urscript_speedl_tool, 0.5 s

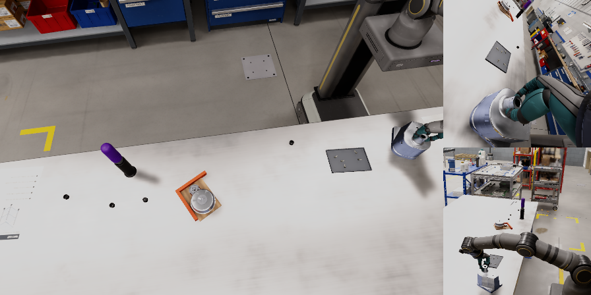R 672 773 421, 2 100 8, -94 -1 35, 12, tips 13 23 104, 13 58 105, 5 37 57. Base. Camera 870, -4 89 46, 100 4 0

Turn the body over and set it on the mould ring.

speedl(in_tool([-0.035, -0.006, -0.027, -0.01, 0.00, -0.11]), a=5)
rq_move(255)
set_thumb([0.000, 0.000, 0.000])
set_index([0.000, 0.000, 0.000])
set_middle([0.000, 0.000, -0.004])
set_base([0.000, 0.000, 0.000])
